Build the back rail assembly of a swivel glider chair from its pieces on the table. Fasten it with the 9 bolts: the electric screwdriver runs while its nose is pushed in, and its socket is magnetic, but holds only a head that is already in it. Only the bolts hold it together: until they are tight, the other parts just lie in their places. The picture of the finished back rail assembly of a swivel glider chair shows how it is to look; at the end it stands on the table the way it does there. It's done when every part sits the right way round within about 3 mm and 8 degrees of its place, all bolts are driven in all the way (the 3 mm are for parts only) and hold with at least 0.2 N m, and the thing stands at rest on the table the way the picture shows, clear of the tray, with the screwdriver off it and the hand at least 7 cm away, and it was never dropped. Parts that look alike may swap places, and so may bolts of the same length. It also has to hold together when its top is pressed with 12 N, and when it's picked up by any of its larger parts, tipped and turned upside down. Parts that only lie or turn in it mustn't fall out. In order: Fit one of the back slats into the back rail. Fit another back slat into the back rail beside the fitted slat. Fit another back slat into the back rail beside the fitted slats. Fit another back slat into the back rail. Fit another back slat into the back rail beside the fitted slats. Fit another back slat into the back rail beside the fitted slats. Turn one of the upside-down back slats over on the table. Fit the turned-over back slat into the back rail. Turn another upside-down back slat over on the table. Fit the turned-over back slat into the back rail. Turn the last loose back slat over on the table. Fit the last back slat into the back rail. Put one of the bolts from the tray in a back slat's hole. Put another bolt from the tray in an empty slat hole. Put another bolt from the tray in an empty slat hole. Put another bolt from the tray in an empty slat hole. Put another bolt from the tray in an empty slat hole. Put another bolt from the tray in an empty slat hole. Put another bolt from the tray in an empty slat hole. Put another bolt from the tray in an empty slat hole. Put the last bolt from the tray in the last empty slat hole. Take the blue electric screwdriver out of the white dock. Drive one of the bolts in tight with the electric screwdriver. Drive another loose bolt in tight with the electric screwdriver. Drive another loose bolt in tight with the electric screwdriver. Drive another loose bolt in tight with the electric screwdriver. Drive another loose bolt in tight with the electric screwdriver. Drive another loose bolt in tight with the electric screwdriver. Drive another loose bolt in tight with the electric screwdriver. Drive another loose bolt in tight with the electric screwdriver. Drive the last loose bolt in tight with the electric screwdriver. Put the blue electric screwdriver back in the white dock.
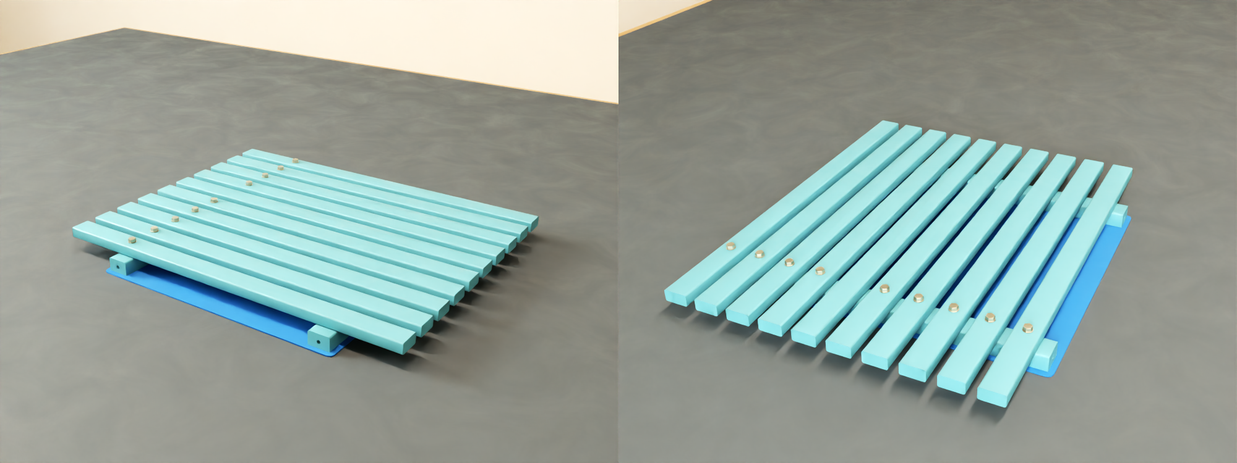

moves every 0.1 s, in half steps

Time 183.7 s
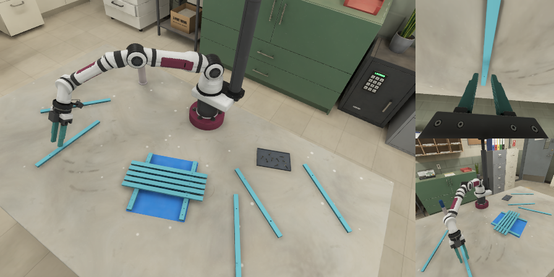C548 R370712420474587458584499446030

R504540507500500500503
R506536505500500500503
R503526501500500500503
R500516500500500500495
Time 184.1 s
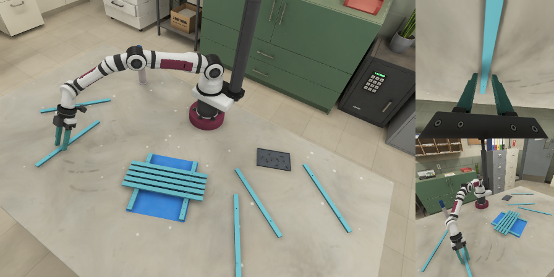C548 R371719421474587458584499446033

hold
R500502500
hold
R500502500500500500473
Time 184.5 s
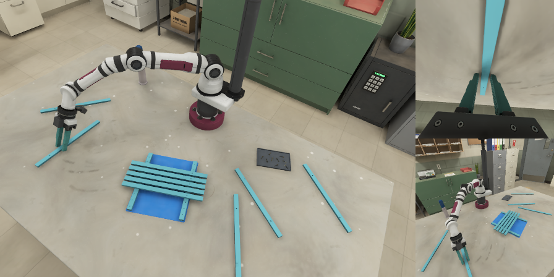C548 R371720421474587458584499446021

hold
hold
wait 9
R500492500
R500478500
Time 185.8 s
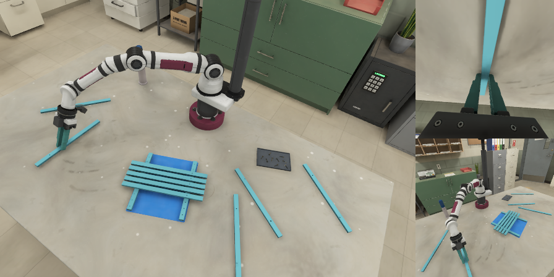C548 R371719421473587458584499446017

R501458497500498500500
R508444491500496500500
R526452481500490500500
R543470472500484500500
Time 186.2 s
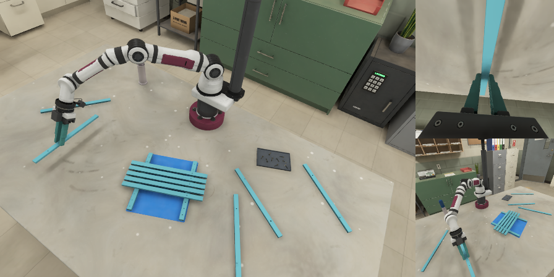C548 R375709418475586456587500450017

R565486461499476498500
R583496451499468498500
R596500445499462498500
R600500443499460498500
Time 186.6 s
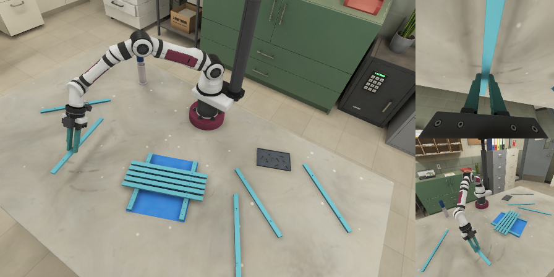C548 R393708408486586451596500472017

R604500444499458498500
R605500446499456498500
R605500448499454498500
R606500450499454498500
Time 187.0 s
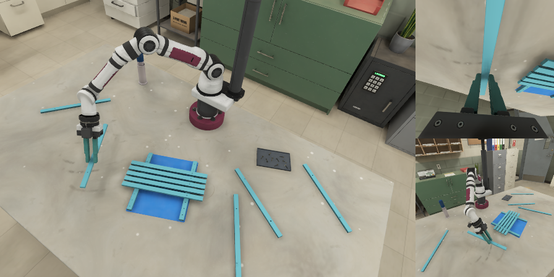C548 R415708397501586449600501504017

R608500449499452498500
R608498451499450496500
R609498453499450496500
R608500458499448498500
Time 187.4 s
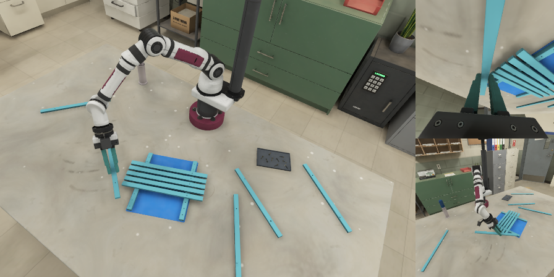C548 R438708387520586453592500539017

R608498458499446498500
R608494458499446498500
R608494456499444498500
R606496456499444496500
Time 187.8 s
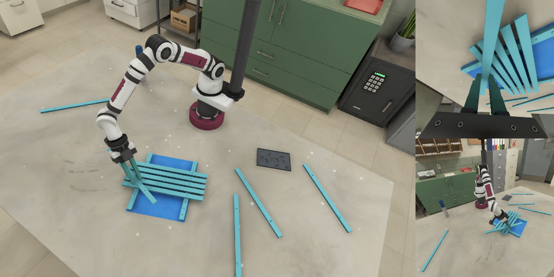C548 R461707378537586465569500572017

R606498456497444497500
R606498456497444497500
R596498459499448498500
R585500465499454498500
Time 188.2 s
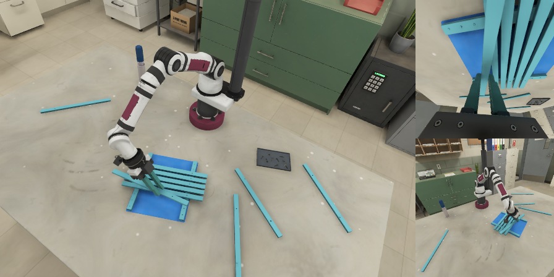C548 R482706370548586482536499593017

R563508474499466498500
R539520484499480498500
R518528492497490499500
R508526498
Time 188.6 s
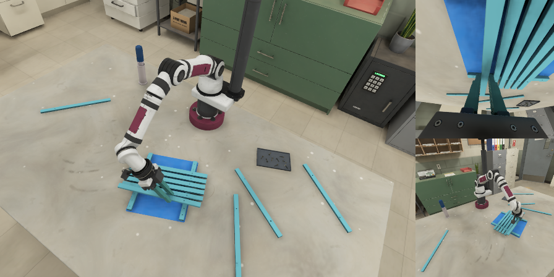C548 R490711367552585489522500598017

R502518499500500500500
hold
hold
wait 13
R500502500
